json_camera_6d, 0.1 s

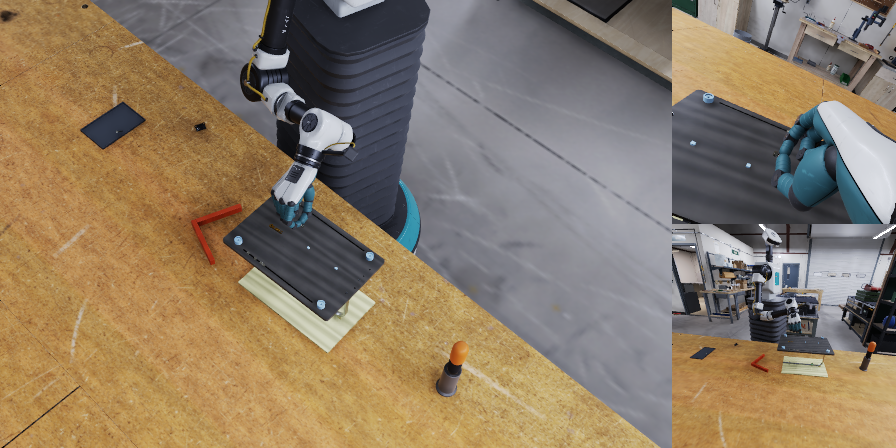R -83 5 1808, 3 85 53, -63 43 -65, 0, tips 18 40 106, 20 52 108, 7 44 68, -10 41 61, -21 40 55. Base. Camera 1703, 5 -58 -81
{"arm": {"position": [-0.083, 0.005, 1.808], "rotation": [0.776, 0.312, -0.548, -0.630, 0.428, -0.648], "gripper": 0.000, "thumb": [0.018, 0.040, 0.106], "index": [0.020, 0.052, 0.108], "middle": [0.007, 0.044, 0.068], "ring": [-0.010, 0.041, 0.061], "little": [-0.021, 0.040, 0.055]}, "base": [0.000, 0.000, 0.000]}

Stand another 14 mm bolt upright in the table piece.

{"arm": {"position": [-0.063, -0.011, 1.849], "rotation": [0.760, 0.350, -0.548, -0.643, 0.527, -0.555], "gripper": 0.000, "thumb": [0.019, 0.042, 0.105], "index": [0.020, 0.050, 0.106], "middle": [0.007, 0.044, 0.069], "ring": [-0.010, 0.041, 0.061], "little": [-0.021, 0.040, 0.055]}, "base": [0.000, 0.000, 0.000]}
